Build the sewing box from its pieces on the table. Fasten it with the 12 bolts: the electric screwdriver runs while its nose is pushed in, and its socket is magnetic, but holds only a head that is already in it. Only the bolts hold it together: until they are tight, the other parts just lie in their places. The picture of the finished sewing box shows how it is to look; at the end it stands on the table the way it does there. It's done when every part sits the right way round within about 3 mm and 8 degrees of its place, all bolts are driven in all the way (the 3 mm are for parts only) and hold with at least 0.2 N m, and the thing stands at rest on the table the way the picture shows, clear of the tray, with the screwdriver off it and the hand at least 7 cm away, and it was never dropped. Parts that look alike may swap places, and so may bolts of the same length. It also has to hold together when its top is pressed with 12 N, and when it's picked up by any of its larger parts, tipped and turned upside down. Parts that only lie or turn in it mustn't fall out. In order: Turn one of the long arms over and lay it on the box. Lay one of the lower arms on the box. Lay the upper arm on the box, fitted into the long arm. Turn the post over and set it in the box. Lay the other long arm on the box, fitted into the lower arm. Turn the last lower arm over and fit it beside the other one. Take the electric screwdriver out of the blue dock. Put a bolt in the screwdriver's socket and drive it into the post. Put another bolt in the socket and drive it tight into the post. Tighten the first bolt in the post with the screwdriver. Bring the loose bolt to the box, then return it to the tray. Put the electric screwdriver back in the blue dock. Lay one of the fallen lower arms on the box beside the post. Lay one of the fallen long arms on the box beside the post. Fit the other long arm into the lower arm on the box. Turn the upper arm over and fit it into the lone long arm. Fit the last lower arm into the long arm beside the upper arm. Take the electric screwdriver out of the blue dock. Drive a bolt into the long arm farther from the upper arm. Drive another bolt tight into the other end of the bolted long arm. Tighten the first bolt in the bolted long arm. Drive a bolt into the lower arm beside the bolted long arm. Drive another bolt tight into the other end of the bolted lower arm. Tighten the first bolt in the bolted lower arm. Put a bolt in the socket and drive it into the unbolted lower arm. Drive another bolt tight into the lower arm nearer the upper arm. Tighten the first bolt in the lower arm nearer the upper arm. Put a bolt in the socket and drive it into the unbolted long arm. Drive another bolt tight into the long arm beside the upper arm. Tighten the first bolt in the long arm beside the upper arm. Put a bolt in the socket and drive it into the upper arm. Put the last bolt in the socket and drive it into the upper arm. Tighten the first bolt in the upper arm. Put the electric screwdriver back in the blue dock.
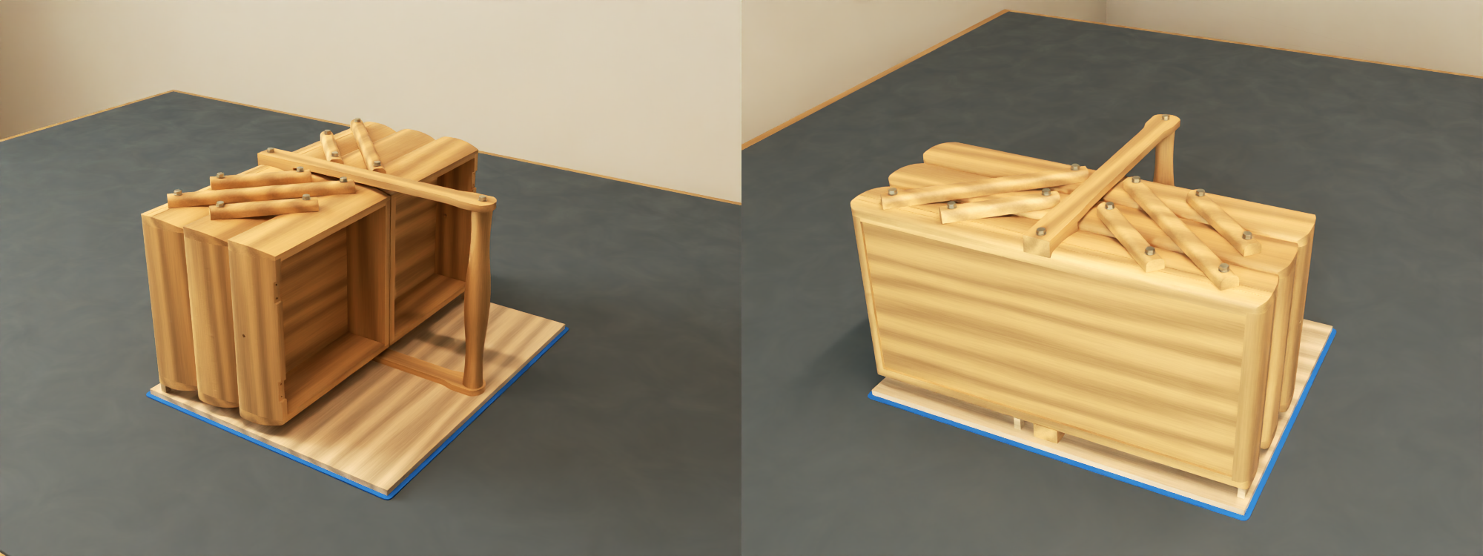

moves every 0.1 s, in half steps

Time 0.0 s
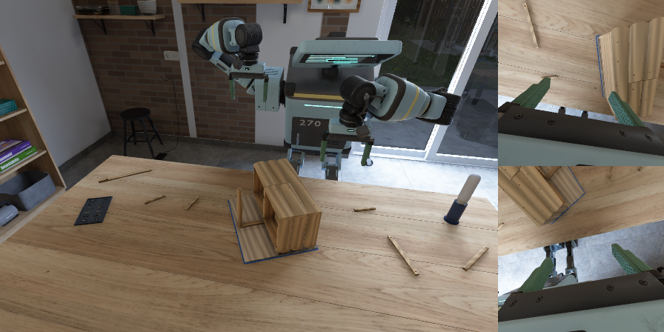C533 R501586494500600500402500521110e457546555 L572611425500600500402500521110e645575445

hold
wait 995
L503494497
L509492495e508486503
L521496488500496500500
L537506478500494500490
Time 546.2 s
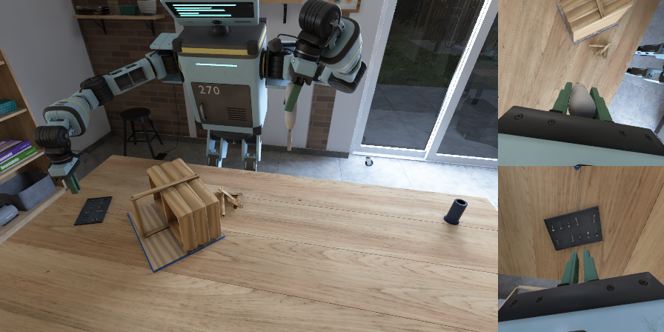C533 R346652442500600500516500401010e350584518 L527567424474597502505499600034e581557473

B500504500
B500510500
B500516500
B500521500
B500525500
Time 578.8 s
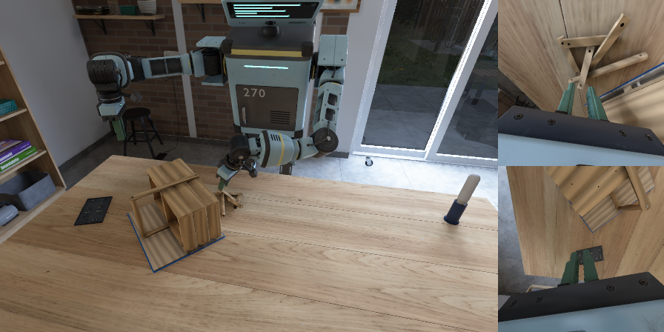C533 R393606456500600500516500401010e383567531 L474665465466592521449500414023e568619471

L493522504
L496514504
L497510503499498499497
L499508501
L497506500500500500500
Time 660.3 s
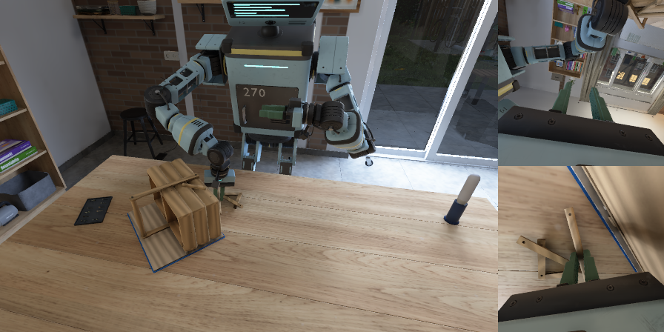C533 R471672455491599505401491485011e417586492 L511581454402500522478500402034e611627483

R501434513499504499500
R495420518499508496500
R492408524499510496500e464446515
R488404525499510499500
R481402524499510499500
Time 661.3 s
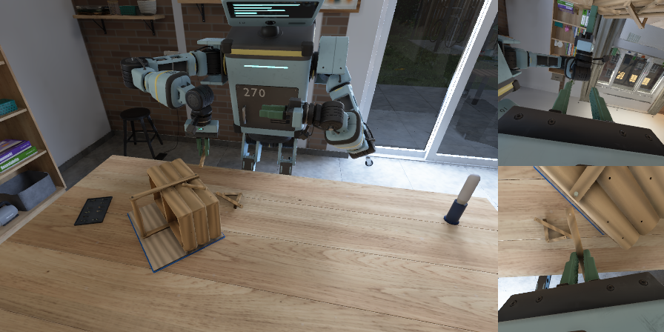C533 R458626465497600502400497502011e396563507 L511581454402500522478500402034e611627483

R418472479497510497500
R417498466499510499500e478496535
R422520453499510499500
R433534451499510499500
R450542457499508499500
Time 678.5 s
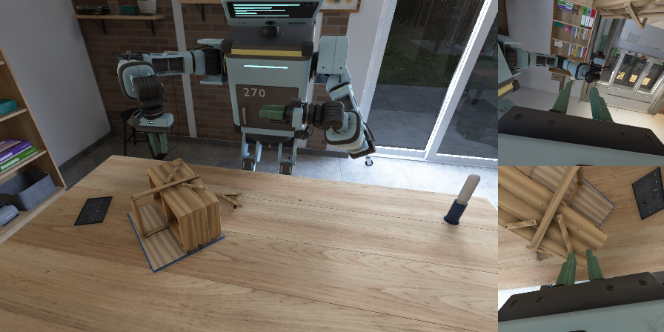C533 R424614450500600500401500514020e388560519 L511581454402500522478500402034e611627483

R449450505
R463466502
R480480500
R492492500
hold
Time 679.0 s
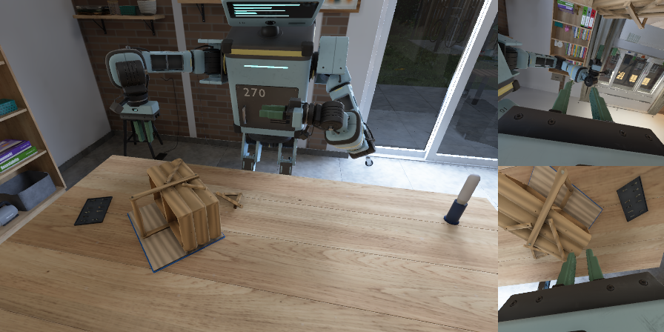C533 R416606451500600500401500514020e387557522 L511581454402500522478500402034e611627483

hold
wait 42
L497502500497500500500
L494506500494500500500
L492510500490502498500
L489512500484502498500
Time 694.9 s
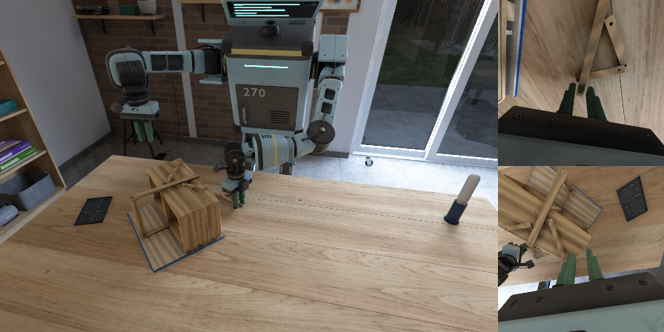C533 R416606451500600500401500514020e387557522 L492674447507600495569499572021e564610466

L500506500
L500504500
hold
hold
L500500500500500500495
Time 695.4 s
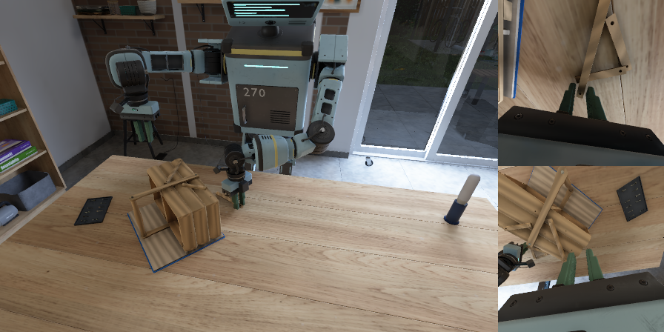C533 R416606451500600500401500514020e387557522 L492675447506600495569500572021e563611466

hold
L500500500500500500495
L500500500500500500495
L500500500500500500496
hold
L500500500500500500496
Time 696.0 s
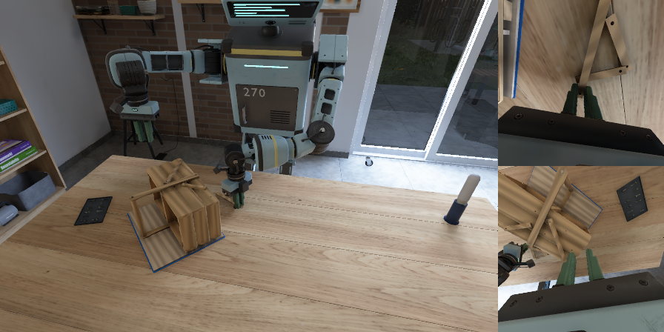C533 R416606451500600500401500514020e387557522 L492675447506600495569500572012e563611466

hold
hold
hold
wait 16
R500496500501502499500 L500496500
R503490500503504500500 L500492500
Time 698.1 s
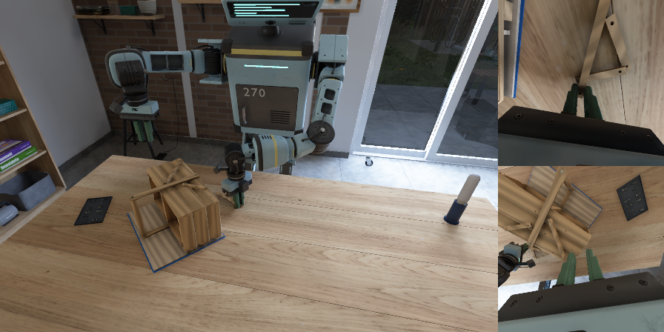C533 R416605451500600501401500515020e387557522 L492674447506600494569500572012e563611466

R508482503508508500500 L500484500501498501500
R517476506514514497500 L500476500
R524470508520520495500e516480473 L503466500504498504500
R528470509523524492504 L503460503508496509500
R532470511523526492500 L504454504514494514500
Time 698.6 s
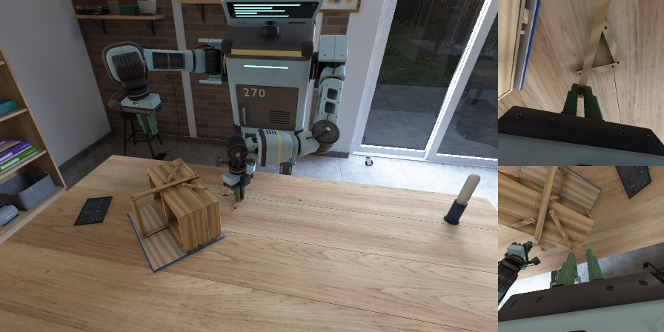C533 R421598453506598516405500532024e390553517 L492666448501600499567500574012e567609464

R534470512524528491503 L504450507517492517500
R537470512523528489500e517484478 L507450507519492520500
R538474511523526489500e516476482 L508452506519492520500
R538474511521526488503 L508450506518490522500
R538478511522526485505 L510452507519490523500
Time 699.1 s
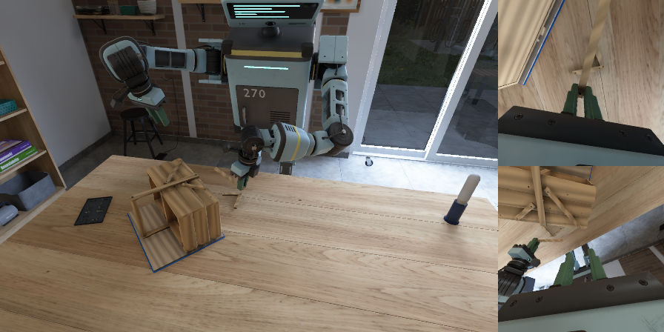C533 R432591456522591534417500555028e395550511 L495652450481597515561500580012e577610462

R541470511520526483500 L508444503518490524500
R541478511520526483500 L511452506519490523500e542500504
R542480509519526482500 L513452507519492523500
R544478508519526482505 L511448506517492523500
R544482508517526481500 L511452506517490523500
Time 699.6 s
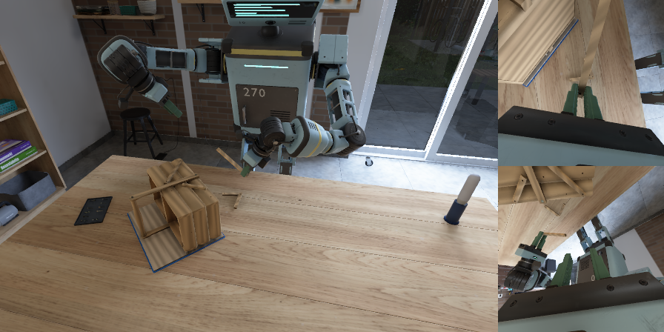C533 R443584459545579541433500574033e396550510 L497638451458587527553500585012e589611463

R544478508515526480500 L514448503515490524500
R544478508515526480500 L515448505515490524500
R545480507515526478505 L514448506516492526500
R545480504513528476500e485508520 L513448504515492527500
R544482502512528478500 L513446504514490526500
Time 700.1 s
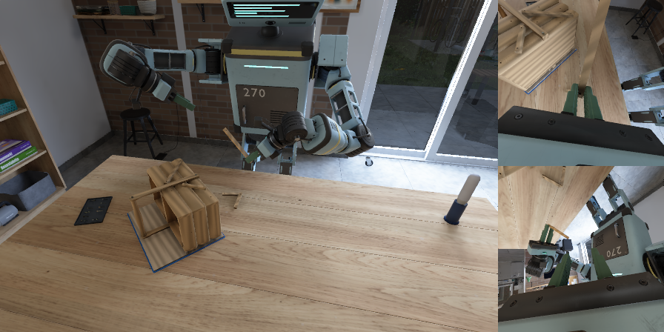C533 R455579461569562536454500589038e393553513 L501623452436569533545500589012e599615467

R545482504510526476500 L513446504514490526500
R544482502509526475500 L513446504514492526500
R544482499508526476500 L513448504514492526500
R544480499506526475504 L510446504512490527500
R544482499506526475500 L511446503512490527500
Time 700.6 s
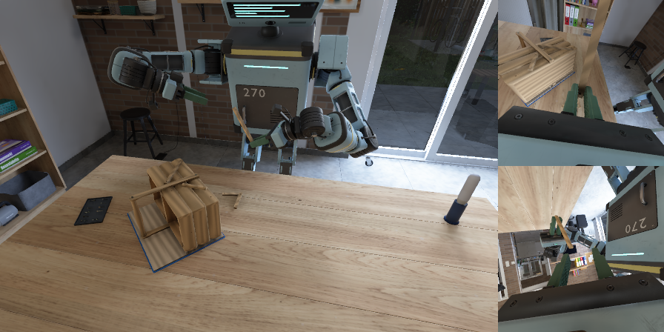C533 R468574461589542521477500597042e388557520 L505608454418547532537500593012e606619472

R542482498503528475500 L511444503512490527500
R542484498503528475497e485512531 L510444504511492529500
R544484497502526473500 L507444504509492527500
R543482495499526473500 L503444506509490527500
R540482495498528474500 L500442506509490530500
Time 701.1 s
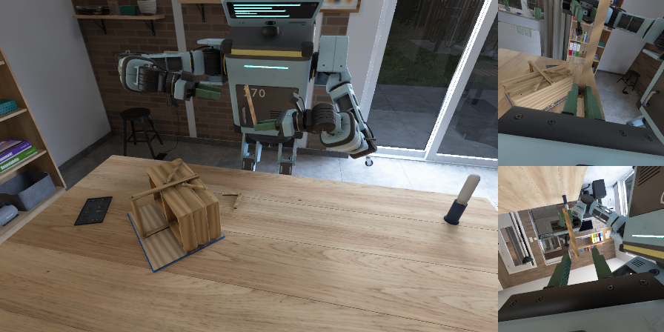C533 R480569461598518498502501600039e384562527 L506593455406522528528500596012e608624478

R538484494499526476500 L496444507508492528500
R540484492498524477500 L491450508507492524500
R537488492498520480500 L489460505505492520500
R533492494497516486500 L487470504504494516500
R527494493497508491500 L487482504504498510500
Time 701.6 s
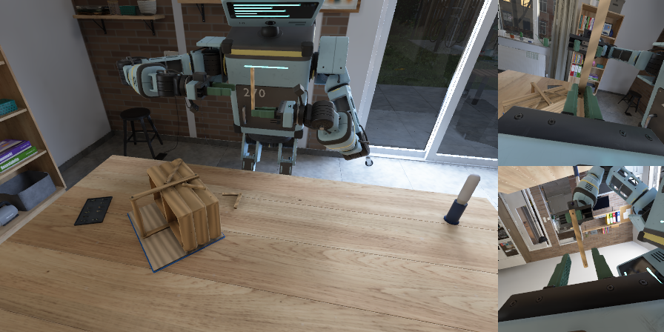C533 R490565459598501479521500598039e384568528 L504581456402502522522500598012e605628482

R518498496499504496500 L487490504
R510500496
hold
hold
hold
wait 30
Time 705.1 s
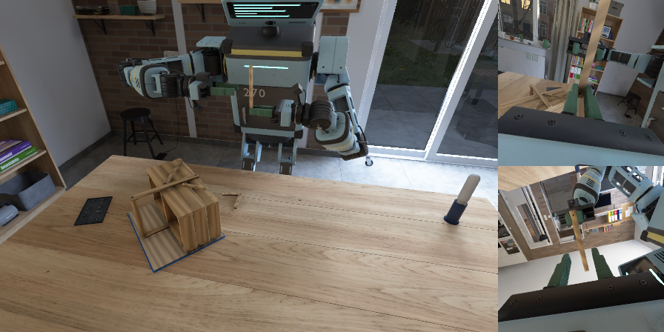C533 R492565459598500478522500598039e384569527 L502581457402501522522500598012e603629482

R504500499500500500503
R511500497
R523502495500500500495
R536502491
R541502491501500499495
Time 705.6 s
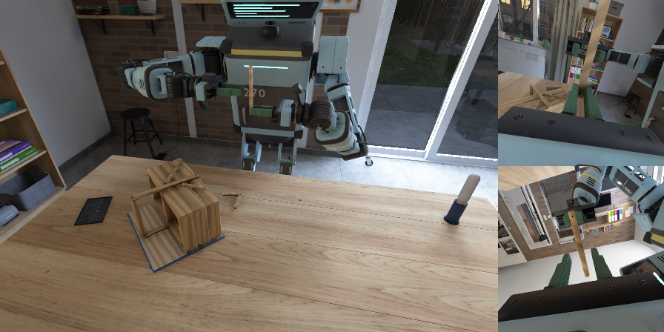C533 R498565457598500478522500598032e386569523 L502581457402501522522500598012e603629482

R534502492
R526502495500500500495
R518500496
R513500496500500500495
R509500497
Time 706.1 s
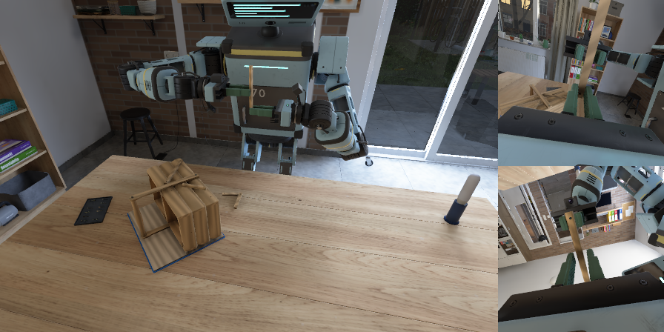C533 R503566456598499478522500598022e389569517 L502581457402501522522500598012e603629482

R504500499
hold
R500500500500500500495
hold
R500500500500500500495
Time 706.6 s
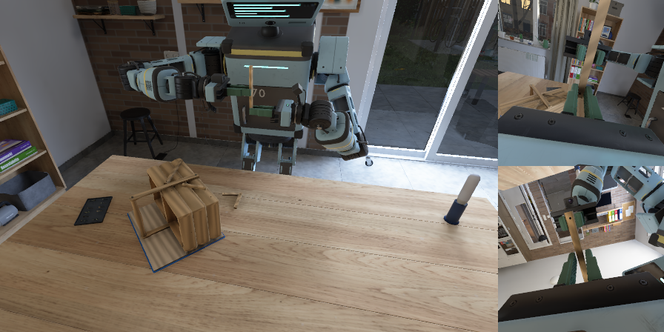C533 R504566456598499478522500598013e390569516 L502581457403501522522500597012e603629482

hold
R500500500500500500496
hold
R500500500500500500497
R501500501500500500497
R501500501500500500505
hold
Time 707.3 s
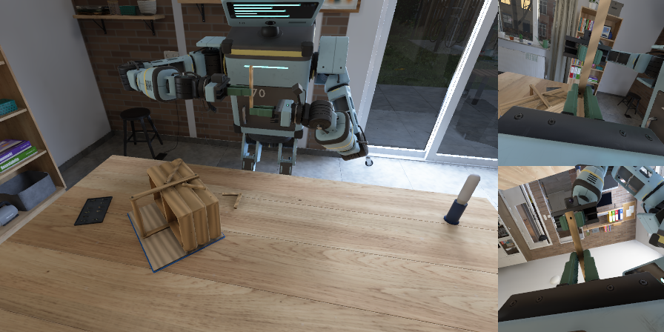C533 R504566456597499478522500597012e390569516 L503581457403501522522500597012e603629482

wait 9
L500500500500498500514
hold
hold
hold
hold
L504500499
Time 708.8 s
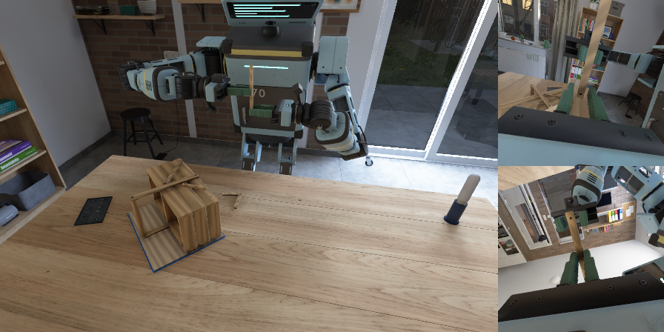C533 R504566456598499478522500598011e390569516 L503581457402501521521500598026e603629482

L509500497500500500506
L520500495
L530502494500500500504
L533502494
L528500495
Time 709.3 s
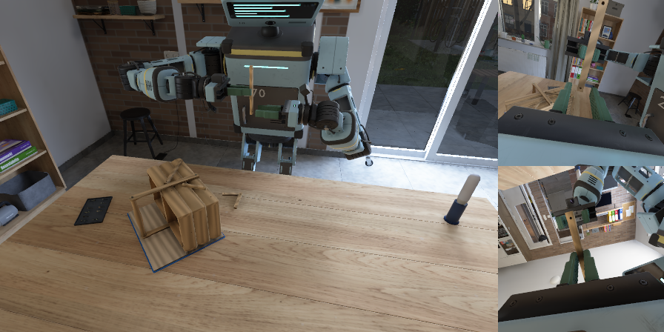C533 R504566456598499478522500598011e390569516 L508581456402501521521500598034e608629483

L518498496
hold
hold
hold
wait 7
R497502500501500501500
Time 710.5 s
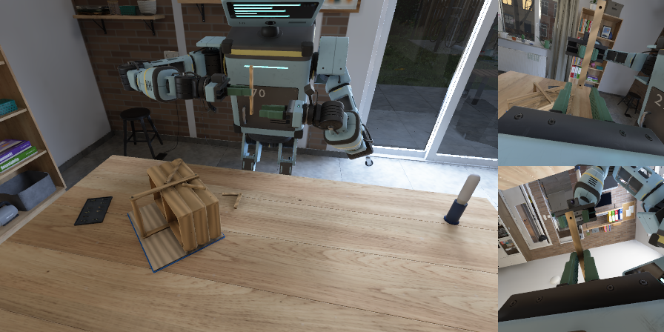C533 R504566456598499478522500598011e390569516 L511581455402501521521500598034e609629484

R490506498501500504500e497482506
R482512495503500509500
R470520492504500516500
R461530488507500524500 L500502500
R455538482508500531500
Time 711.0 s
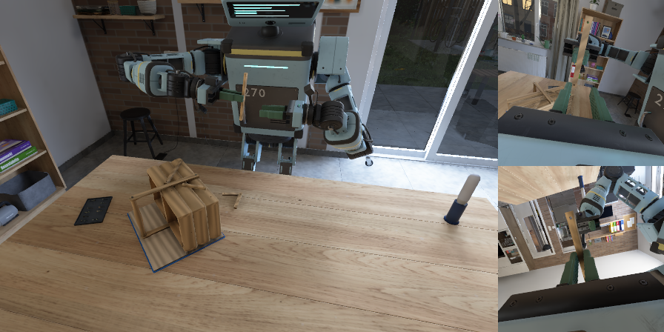C533 R496571454597514478522500598011e388562519 L511581455402501522522500598034e609628484

R454542478508500534500
R454546475508500537500
R457546472508500537500
R457548469509500536500
R458550468509500536500
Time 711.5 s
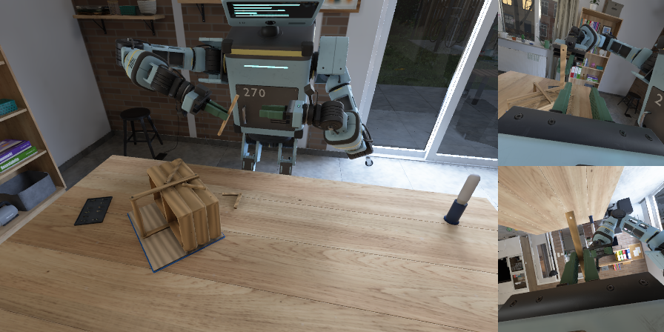C533 R484584446586547481522500598011e390549518 L511581455402501521521500598034e609628484

R460548470509500536500
R461548468509500536500e529458472
R462550467509500536500
R464548465506500535500
R465552467508502537500
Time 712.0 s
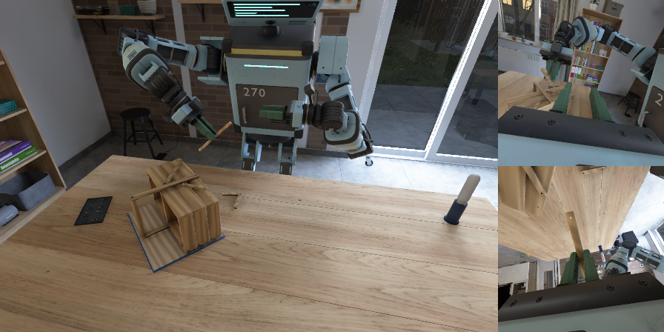C533 R474598437566574485522500598011e398540511 L511581455402501521521500598034e609628484

R465550467509502536500
R468552467509500536500
R468552467508500534500
R468552470508500534500e540502458
R467554471508500534500e536518460 Le500500497
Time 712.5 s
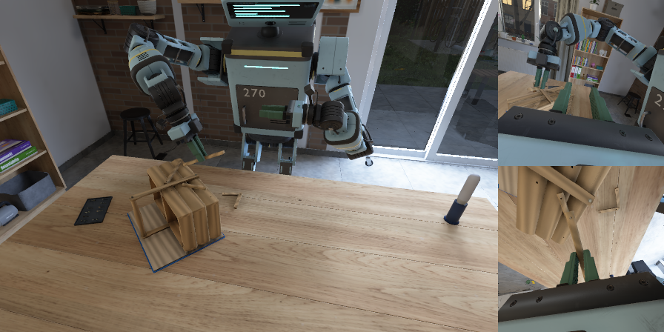C533 R465613428538592492522500598011e410537499 L511582455402501522522499598034e609629484

R468556472509500536500e538524458
R469546471506500535500e542522460
R471562478509500536500
R474550478506500533500e539530465
R478552485507500527500
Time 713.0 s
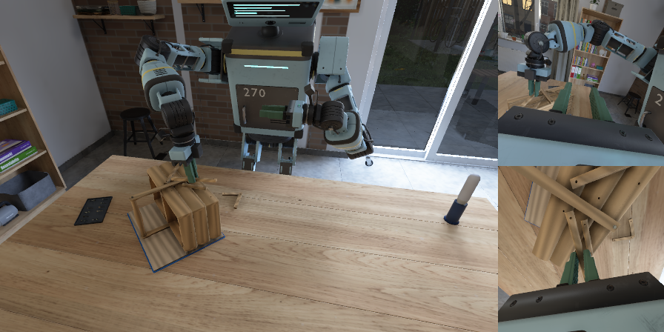C533 R457627421507600498522500598011e421545489 L511581455402501521521500598034e609628484

R483542491504502518500
R492524494501500510500
R497518500501500504500
hold
hold
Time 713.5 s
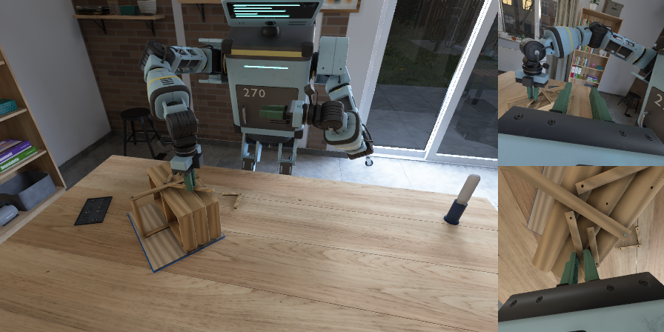C533 R455632420500600500523500597011e425548485 L511581455402501521521500598034e609629484

R500500500
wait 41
R499502499
R499506496
R499508496
R499508496
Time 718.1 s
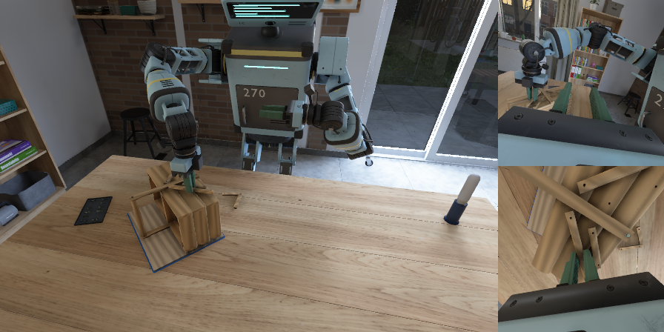C533 R455633419501600500523500597011e425549485 L511581455402501521521500598034e609629484

R499508493
R499508493500500503500
R499508496
R499508499
R499508499
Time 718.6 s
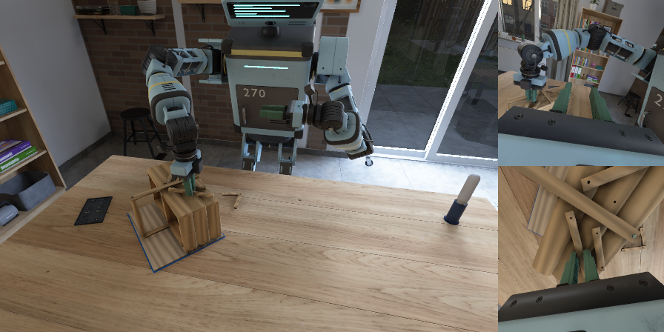C533 R454636418499600500523500597011e427551484 L511581455402501521521500598034e609629484

R500506500
R500504500
R500500500
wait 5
R500500500500500500515
R500500500500500500509
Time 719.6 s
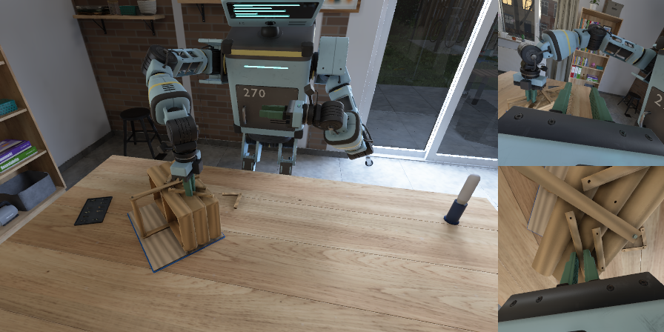C533 R454636418499600500523500597011e427551484 L511581455402501521521500598034e609629484

hold
hold
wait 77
R500498500 L500496500
Re493506501 L497494500500502497500
R499494501 L493500501499508493500
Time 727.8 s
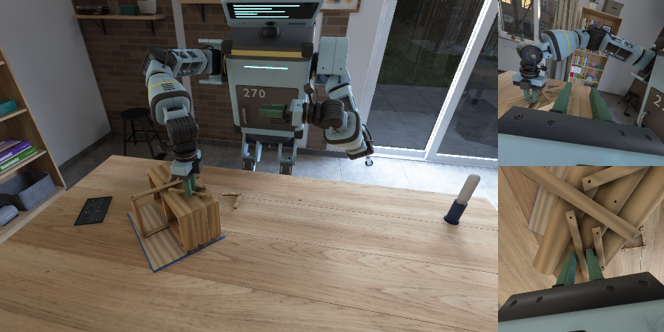C533 R455636418499600500523500597020e426552484 L510580455403502523523500597034e609628483

R499494501e491508503 L487510504497512489500
R499486499 L482522504493518484500
R499490501 L479538504492524480500
R499484501 L479548507491526479500
R497478503 L481550507489528477503
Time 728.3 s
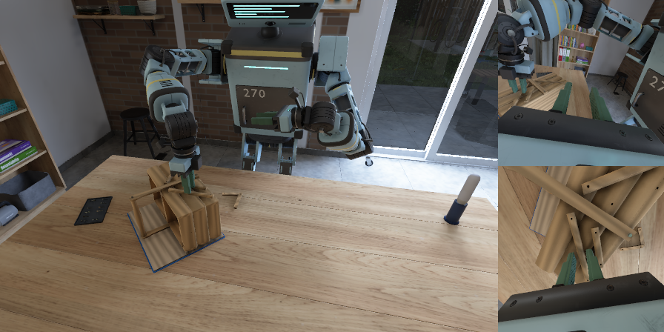C533 R454632418499600500523501597020e425552485 L505589456411520541542500591034e604623475

R494476506 L483552505488528476500
R490476507 L484552504486528477495
R486474511 L487554504485528478500
R484472515 L487554504483526480500
R481472518 L487554504483526480500
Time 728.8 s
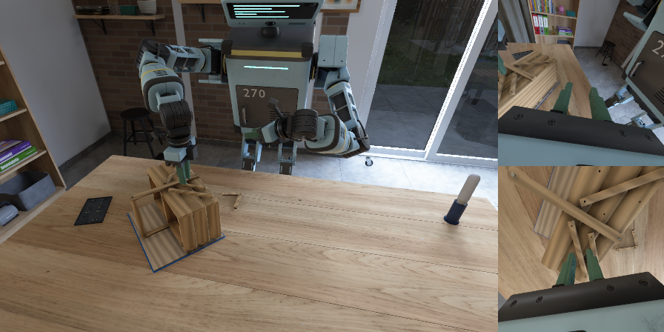C533 R450624422499600499523501597020e419546489 L501605458433545559566500575033e594615466

R480472519 L489554503482528481500
R474472522 L490554501481528483500
R471474525 L489554500481526483503
R470476526 L489552500479526484500
R470478526 L489552500479528484500
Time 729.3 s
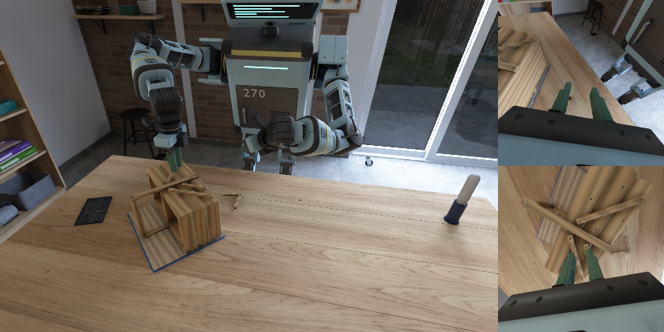C533 R443617427499600499523501597020e413542495 L499619458456563564582500557036e585610462

R468480528 L489552500478528485496
R467482526 L490552498476526487495e471474490
R467484529 L492554500476526490500
R468484530 L492552497475528491500
R467486532e474488533 L490554496475528491500
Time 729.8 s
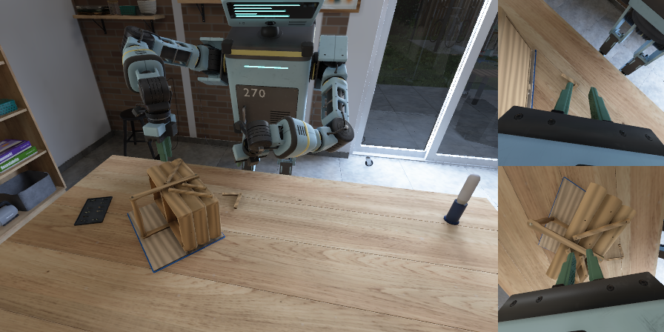C533 R434613435499600499523501597020e405539503 L496633457480580556594500533031e576605459

R466486528 L489552494476526492500
R466488528 L490554496475526494500
R467486529 L490552496473528495500
R467488529e468512536 L490550496475528497500
R467488529 L489550494475526500500e482494504
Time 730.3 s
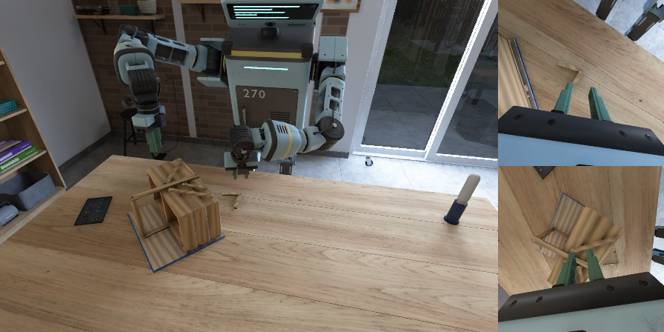C533 R424610443499600500523501597020e397538513 L493648456497592539600500508031e568604460

R468490528e475508535 L489552494473526501500
R471482525 L487546490472528502500
R475502526 L492560497476526501500
R478488518 L487546490476526504500e491500508
R484494515 L492548494479522504500
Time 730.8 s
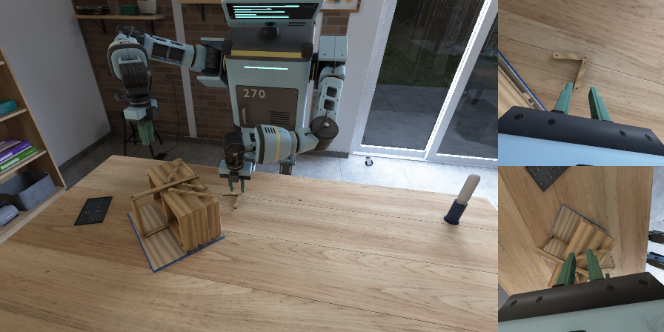C533 R417606449499600499523501597020e392539521 L490662453503599515598500482031e564605461

R487496512 L493542496484518504500
R489500508 L496532499491510503500
R493496504 L499518499494504503500
R496498501 L499510501497502500500
L500504500
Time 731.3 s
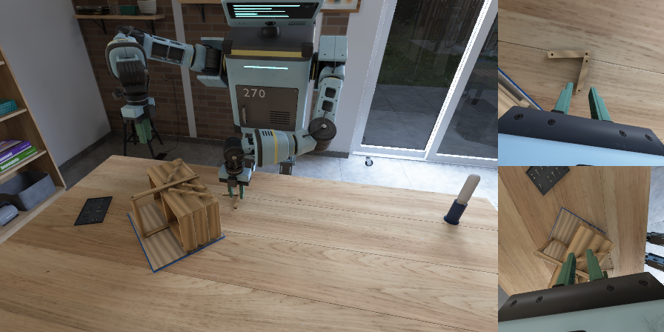C533 R415606451499600500523501597020e390540523 L489668453503600509597500475031e563607463

hold
hold
hold
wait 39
L500500500500500500503
L500506500
